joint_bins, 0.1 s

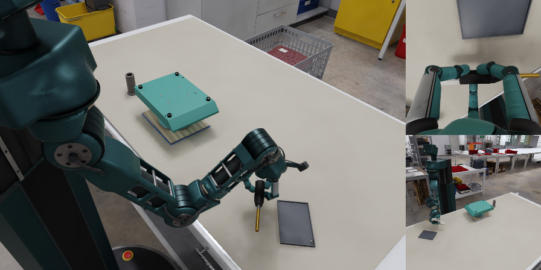R joints -33 27 112 22 -104 156, 430 276 77, 2 -1 -100, -36 -93 0, 25, tips 0 -17 146, 14 8 146, -26 15 151. Torso joints 546. Base. Camera 450 -329 813, -25 70 -67, 94 33 1

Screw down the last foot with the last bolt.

134 128 124 142 135 119 17 128 128 128 128 128 128 128 128 128 128 128 128 128
